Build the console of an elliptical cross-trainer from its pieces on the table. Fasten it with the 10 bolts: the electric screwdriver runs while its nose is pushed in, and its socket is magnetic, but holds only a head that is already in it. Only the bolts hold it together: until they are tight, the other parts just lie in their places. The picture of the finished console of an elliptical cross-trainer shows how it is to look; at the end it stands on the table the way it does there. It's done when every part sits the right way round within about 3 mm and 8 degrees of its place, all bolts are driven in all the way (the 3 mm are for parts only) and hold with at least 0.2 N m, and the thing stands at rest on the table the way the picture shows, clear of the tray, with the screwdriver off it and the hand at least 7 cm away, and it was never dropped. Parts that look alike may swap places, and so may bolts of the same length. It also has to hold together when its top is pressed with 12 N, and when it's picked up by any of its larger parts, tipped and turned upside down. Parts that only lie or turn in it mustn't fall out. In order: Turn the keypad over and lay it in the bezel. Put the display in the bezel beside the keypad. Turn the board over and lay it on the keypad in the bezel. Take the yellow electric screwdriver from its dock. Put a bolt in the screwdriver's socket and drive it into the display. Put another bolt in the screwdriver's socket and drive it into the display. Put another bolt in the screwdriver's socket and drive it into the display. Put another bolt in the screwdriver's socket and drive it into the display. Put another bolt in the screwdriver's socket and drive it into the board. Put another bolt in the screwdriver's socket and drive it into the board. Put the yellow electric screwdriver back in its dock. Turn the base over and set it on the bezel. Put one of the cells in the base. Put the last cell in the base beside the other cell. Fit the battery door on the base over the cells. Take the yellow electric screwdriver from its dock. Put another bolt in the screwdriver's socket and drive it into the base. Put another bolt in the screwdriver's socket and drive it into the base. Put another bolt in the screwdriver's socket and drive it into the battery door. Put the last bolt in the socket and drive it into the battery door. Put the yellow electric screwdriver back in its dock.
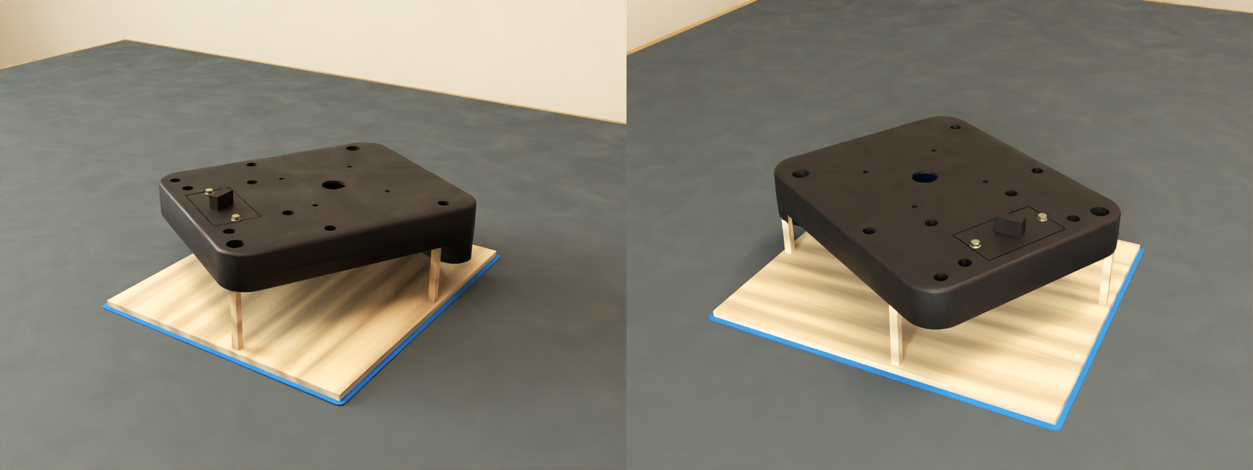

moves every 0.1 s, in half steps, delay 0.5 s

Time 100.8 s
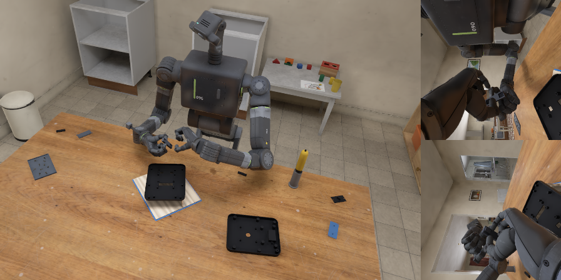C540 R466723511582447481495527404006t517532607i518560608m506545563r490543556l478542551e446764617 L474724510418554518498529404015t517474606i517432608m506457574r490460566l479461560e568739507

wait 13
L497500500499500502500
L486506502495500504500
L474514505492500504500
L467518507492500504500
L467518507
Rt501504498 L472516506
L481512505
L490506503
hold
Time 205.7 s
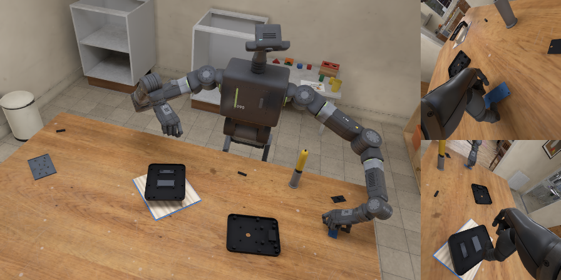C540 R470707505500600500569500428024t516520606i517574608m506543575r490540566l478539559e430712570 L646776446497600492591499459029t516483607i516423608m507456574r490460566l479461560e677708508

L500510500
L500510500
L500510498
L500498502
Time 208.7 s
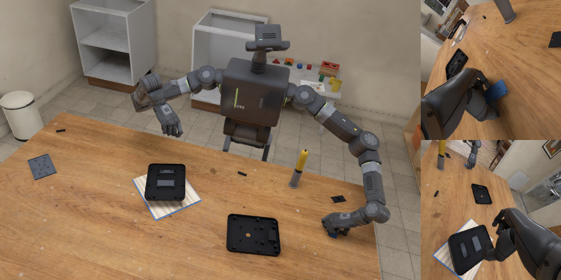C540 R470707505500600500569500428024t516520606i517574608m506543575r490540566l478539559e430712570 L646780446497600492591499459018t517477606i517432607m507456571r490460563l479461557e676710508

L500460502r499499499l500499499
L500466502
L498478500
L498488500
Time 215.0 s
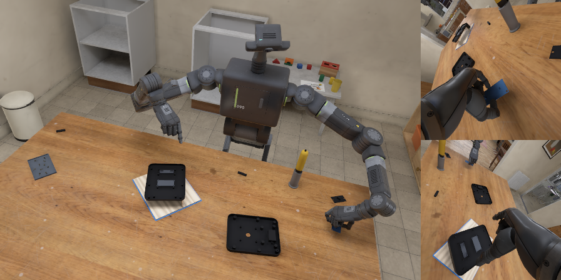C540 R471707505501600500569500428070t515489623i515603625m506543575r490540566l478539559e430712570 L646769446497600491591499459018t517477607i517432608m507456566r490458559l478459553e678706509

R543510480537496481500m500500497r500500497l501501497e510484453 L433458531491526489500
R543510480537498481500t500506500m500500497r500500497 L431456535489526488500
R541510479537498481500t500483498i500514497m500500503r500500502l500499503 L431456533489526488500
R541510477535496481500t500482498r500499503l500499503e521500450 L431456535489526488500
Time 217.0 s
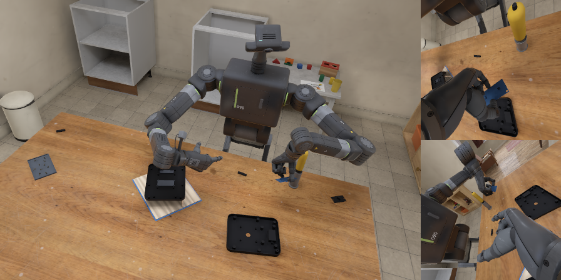C540 R512715489539526588586524455063t515494625i516599626m506543574r490540566l479539559e456718529 L586732474503587450530452418018t517477607i517432608m507456566r490458559l478459553e658702488

R548514486537496481500 L433460535486526502500
R546514488537496481500 L435460533486526502500
R548514488537496481500 L439460532486524502500e432460483
R550514489537496481500 L448464529488520502500e445448488
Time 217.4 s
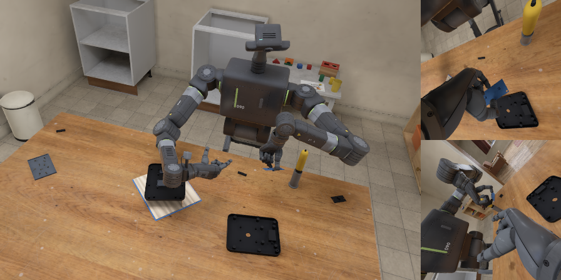C540 R521717486538498592590522463063t515494625i516599626m506543574r490540566l479539559e466723525 L572723479495581441514442420018t517477607i517432608m507456566r490458559l478459553e645693479

R550512487537498481500e561524494 L456470526490518503500
R550516487537498481500 L465478521492516503500
R548510490535496481500 L472480516492512503500
R547512494535496481500 L478486513494510501500
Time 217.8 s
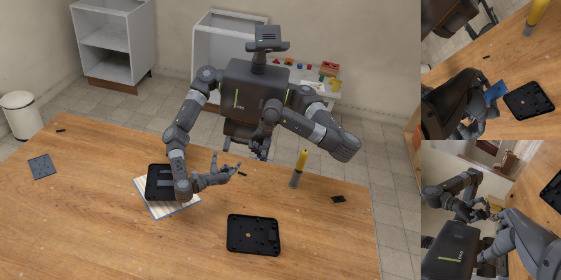C540 R530719482534470589594519471063t515494625i516599626m506543574r490540566l479539559e476729523 L559716485484575435501435424018t517477607i517432608m507456566r490458559l478459553e632684474

R540498503530496484500 L485488508
R536484519522498489500 L491492505
R526472530513498494500
R514472530
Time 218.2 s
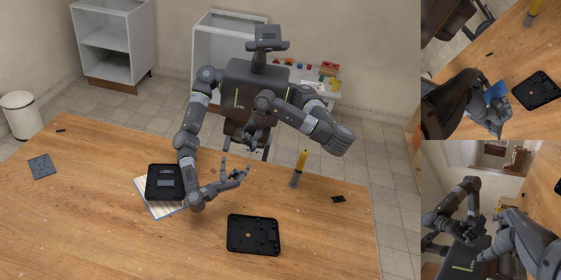C540 R539721479526445580596513477063t515494625i516599626m506543574r490540566l479539559e488734522 L551711489476570433494430429018t517477607i517432608m507456566r490458559l478459553e624677473

R505480521
R502490512
hold
R500498502
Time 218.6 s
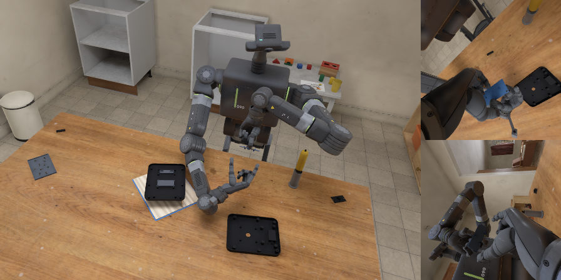C540 R546719481519432570598507481063t515494625i516599626m506543574r490540566l479539559e492741527 L550710490474569433493429430018t517477607i517432608m507456566r490458559l478459553e621676473

hold
hold
hold
hold
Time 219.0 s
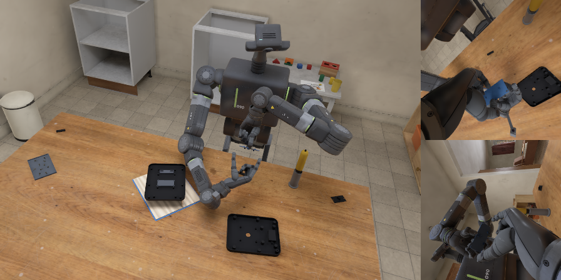C540 R547717484519431570598507481063t515494625i516599626m506543574r490540566l479539559e490743529 L549710490474569433493429430018t517477607i517432608m507456566r490458559l478459553e622676473

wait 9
Lt499498498
hold
hold
hold
hold
hold
hold
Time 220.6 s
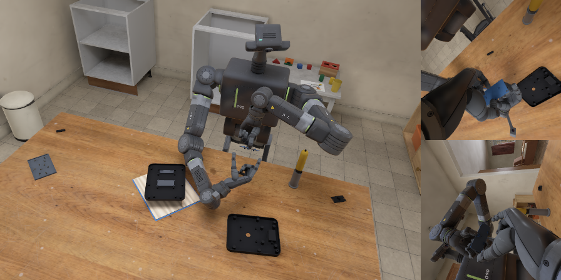C540 R547717484519431570598508481063t515494625i516599626m506543574r490540566l479539559e490743529 L549710490474569433493429430018t517477607i517432608m507456566r490458559l478459553e622676473

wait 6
R501494506502500500500
R504486515504502501500 Lt500499499
R507476521506502501500
R508472527
R509474525504500501500
R507478523
R504484517
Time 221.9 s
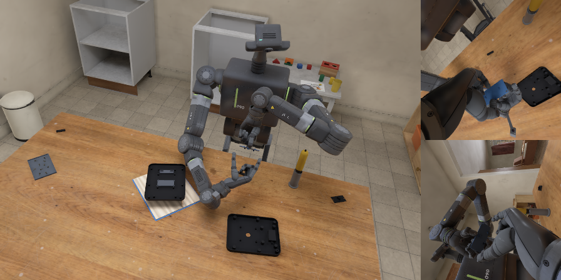C540 R547716484519430569598508481063t515494625i516599626m506543574r490540566l479539559e489743531 L549710490474569433493429430018t517477607i517432608m507456566r490458559l478459553e622676473

hold
hold
R500498502 Li500504498
hold
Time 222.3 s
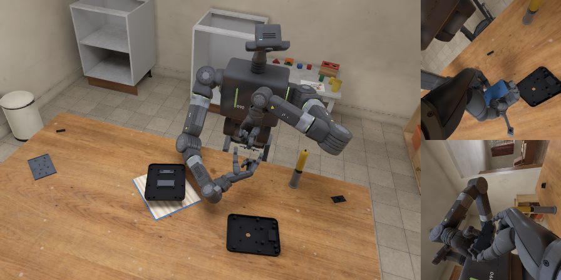C540 R549711488520428567598509480063t515494625i516599626m506543574r490540566l479539559e487746535 L549710490474569433493429430018t517477607i517432608m507456566r490458559l478459553e622676473

hold
Li501504498
hold
hold
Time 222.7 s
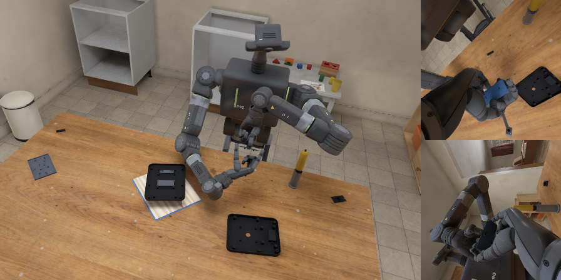C540 R549710490520428567598509480063t515494625i516599626m506543574r490540566l479539559e486747535 L549710490474569433493429430018t517477607i517432608m507456566r490458559l478459553e622676473

hold
hold
hold
hold
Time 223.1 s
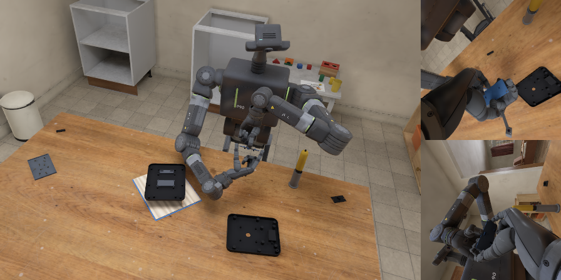C540 R549710490520428567598509480063t515494625i516599626m506543574r490540566l479539559e486747535 L549710490474569433493429430018t517477607i517432608m507456566r490458559l478459553e622676473

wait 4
Rt500502500i500497500
Rt500504500i500495500
Rt500504500
Rt499504500i499496500
Rt499504500i499496500
Rt500504500i500496500
Rt500502500i500498500
Rt500503501i500497501m500500497r500501498l500500498
R500498502t500505501i500495501r500500497
Rm500500497r500500497l501500497
Rm500500497r500500497
Rl500501498
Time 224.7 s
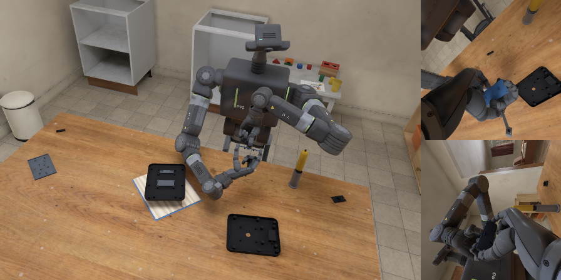C540 R550710490520428567598509480054t515499625i515593625m506543574r490540566l479539559e486747535 L549710490474569433493429430018t517477607i517432608m507456566r490458559l478459553e622676473

Rr500501498
Rm500501499
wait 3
Li500502499
Lt499500500i500501500
Lt500501500i500499500
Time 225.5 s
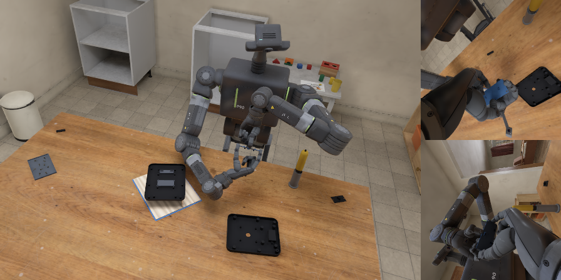C540 R550710490520428567598509480054t515500625i515593626m506544568r490541561l478540555e486747535 L549710490474569433493429430018t517477607i517432608m507456566r490458559l478459553e622676473

Lt500502500i500498500
Lt500503500i500497500
Lt500504500i500497500
Lt500502500i500495500m500500503r500500502l500501502
Li499496500m500500506r500500503l500502503
Li499498500m500500506r500500504
Lm500500504r500500503l501501503
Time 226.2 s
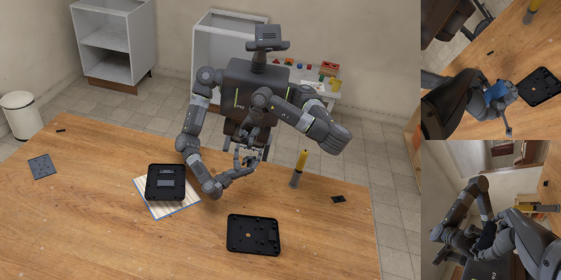C540 R550710490520428567598509480054t515500625i515593626m506544568r490541561l478540555e486747535 L549710490474569433493429430021t517479607i517430608m507456566r490458559l478459553e622676473

Lm500500503
Lr500500502
Ll500500502
hold
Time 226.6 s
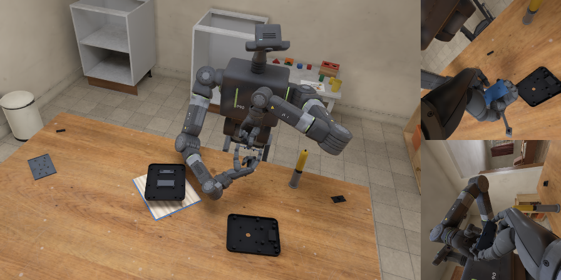C540 R550710490520428567598509480054t515500625i515593626m506544568r490541561l478540555e486747535 L549710490474569433493429430025t517481607i516426608m507456571r490459562l478461556e622676473

Lr500501501
hold
Lr500501501
hold
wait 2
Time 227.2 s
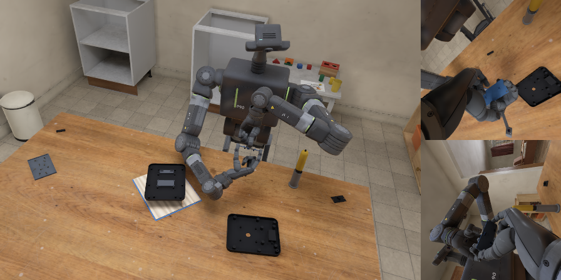C540 R550710490520428567598509480054t515500625i515593626m506544568r490541561l478540555e486747535 L549710490474569433493429430025t517481607i516426608m507456574r490460566l478461559e622676473

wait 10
L499496504
R500500500 L501494506
L503490510
R498502498 L504486513
R499504496 L505478519
R497508494 L507472525
R497510492 L508468531
R495512489 L509466536e497458508
R489512492499502506500e487490492 L513464536500498500500e508442513
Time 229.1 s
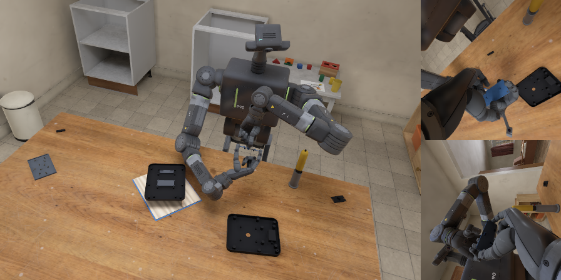C540 R550710489520428567598509480054t515500625i515593626m506544568r490541561l478540555e486747535 L550709491474569433493429430025t517481607i516426608m507456574r490460566l478461559e621675473

R480510499500504516500 L517464535502492502500
R467514506500510526500 L526474520507484505500
R458510510502514533500 L528484500511474508500
R454516512501516536500e432502541 L532496484515466510500e557510508
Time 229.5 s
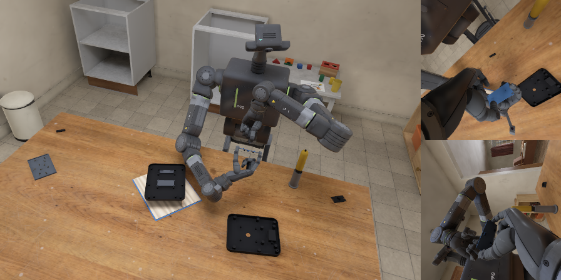C540 R549712488520428567598509480054t515500625i515593626m506544568r490541561l478540555e488746534 L551704495474569433493429430025t517481607i516426608m507456574r490460566l478461559e620670474

R454516514503516539500 L533500480515462510500
R454514512501516538500 L531502478515462510500
R452514514501516538500 L529504478514462512500
R452514512501514538500 L528504476514464512500
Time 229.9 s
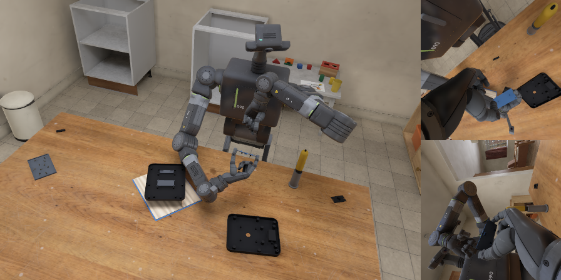C540 R545715487531431566595520476054t515500625i515593626m506544568r490541561l478540555e478744536 L555698500477570433499431428025t517481607i516426608m507456574r490460566l478461559e625664476

R454514512503514539500 L530504476515464510500
R454512512503516539500 L532504476515464510500
R456512514503516539500 L531504478515462510500
R454510514501516538500 L531504478514462512500
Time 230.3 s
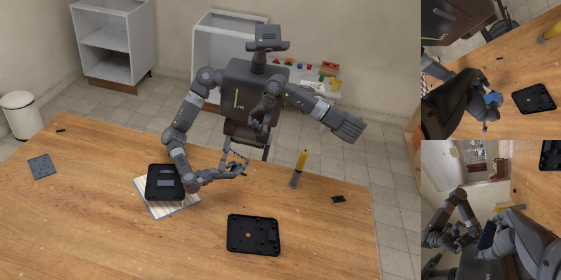C540 R537718489554441560584544467054t515500625i515593626m506544568r490541561l478540555e464742544 L562699496488576436522439424025t517481607i516426608m507456574r490460566l478461559e636667478

R456510514501516538500 L531504478514462512500
R454512514501516538500 L534504476514464512500
R456512514503514539500 L532504474515464510500
R456512514503514539500 L532504474515464510500
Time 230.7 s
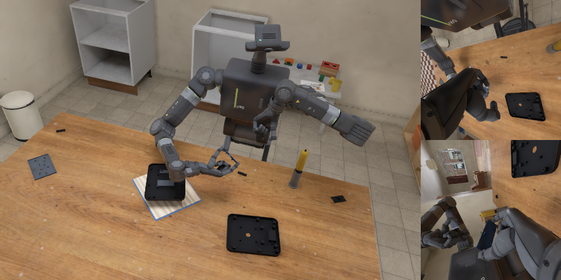C540 R529722491574457552566564460054t515500625i515593626m506544568r490541561l478540555e451736551 L568700492497581442545449427025t517481607i516426608m507456574r490460566l478461559e647672481

R458514514503514539500 L532504474515464510500
R456514514501516540500 L532504474514462512500
R456512514501516540500 L532504474515462510500
R458510514501516540500 L532504474515462510500
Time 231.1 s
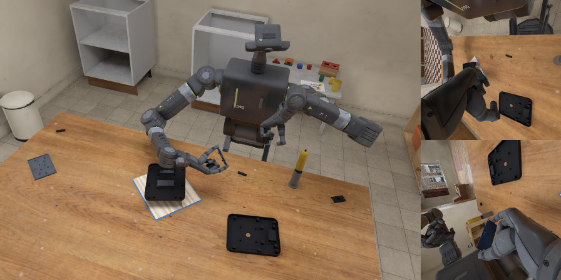C540 R520725493587478543542579455054t515500625i515593626m506544568r490541561l478540555e441727558 L574702487504587451566461436025t517481607i516426608m507456574r490460566l478461559e657676486

R460512513503516539500 L532504474515464510500
R460512511503514539500 L532504474513464512500
R458514510503514539500 L532504474513464512500
R460512511501516538500 L534502474515462510500
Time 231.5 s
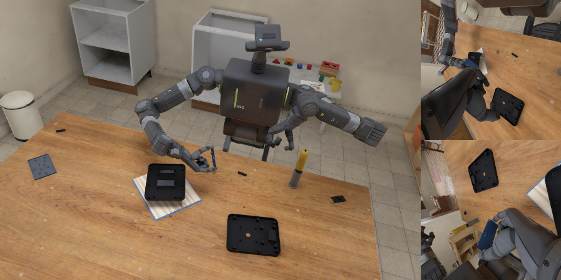C540 R512729495594501534516587453054t515500625i515592626m506544568r490541561l478540555e434718565 L580703482509592462583472451025t517481607i516426608m507456574r490460566l478461559e666679491

R462514513503516539500 L534502474515462510500
R464512513503516541500 L536502475515462510500
R464512513503516541500 L534504474514464512500
R464512513501516538500 L534504474514466512500
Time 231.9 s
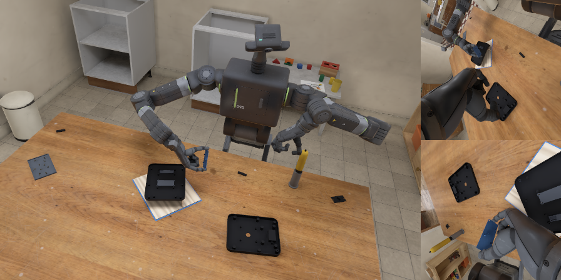C540 R504733497594525524488588455054t515500625i515592626m506544568r490541561l478540555e430711569 L586704478510596474594482471025t517481607i516426608m507456574r490460566l478461559e673682498

R462512513503516539500 L532506476513466510500
R462514513503514539500 L527506479511470508500
R462512511503514541500 L520504485509474507500
R462514511503514541500e497482490 L518502488507480505500
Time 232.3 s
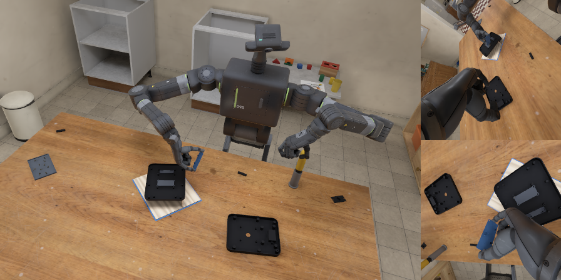C540 R497736498586549515460582459054t515500625i515592626m506544568r490541561l478540555e428706571 L593705473508599486599491494025t517481607i516426608m507456574r490460566l478461559e678683504

R464514511503516539500 L513500492505486505500
R464516511503516539500 L509500495504492503500
R464516511503516539500
R464516509503516539500
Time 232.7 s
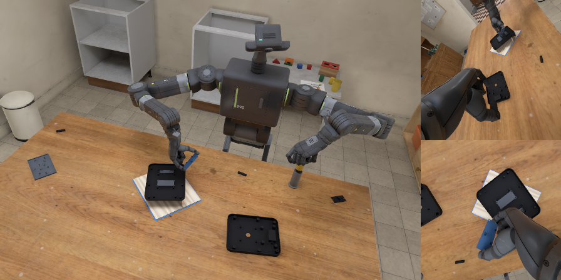C540 R489740500572569507437569465054t515500625i515592626m506544568r490541561l478540555e427703571 L598706469503600496599497515025t517481607i516426608m507456574r490460566l478461559e682684510

R462516511503516539500t499505500
R462516511501516540500
R464516511501514540500e506492475
R466518510503514539500t501504500e504482470
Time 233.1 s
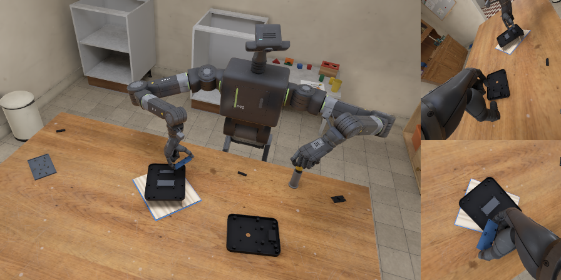C540 R481744502551586502417550474054t515500625i515592626m506544568r490541561l478540555e428702568 L600707467501600500597499523025t517481607i516426608m507456574r490460566l478461559e683684512

R467518508503514537500e506480469
R473528508502512531500e508490471
R477538507501510524500e507494477
R485542506502506516500t500504501e505496480
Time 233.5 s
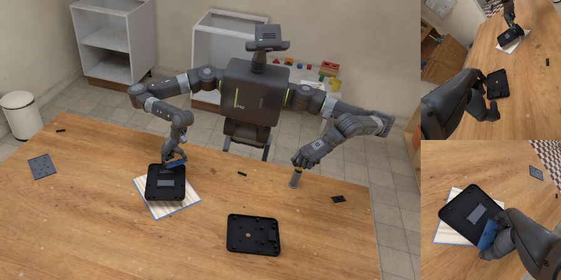C540 R473748504528596499405527484053t514500625i515592626m506544568r490541561l478540555e429702564 L600707467501600500597499523025t517481607i516426608m507456574r490460566l478461559e683684512

R492536503501504508500
R498524502
hold
Rt500505500
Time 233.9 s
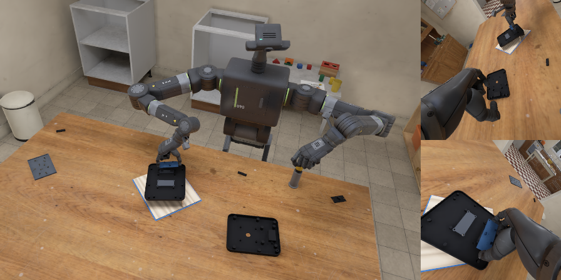C540 R466753505505600499400505493054t515500624i515592626m506544568r490541561l478540555e430700559 L600707467501600500597499523025t517481607i516426608m507456574r490460566l478461559e683684512

hold
R500500502
hold
E496501
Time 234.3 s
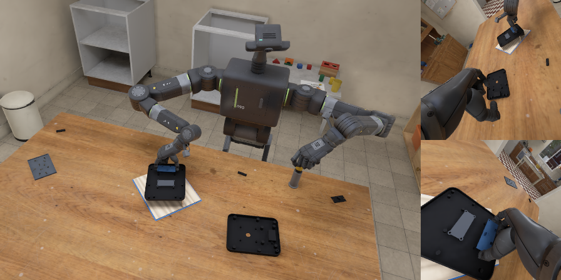C540 R465759506499600499400499495054t515500625i515592626m506544568r490541561l478540555e431700557 L600707467501600500597499523025t517481607i516426608m507456574r490460566l478461559e683684512

E476504
E447510
E421515
E413517
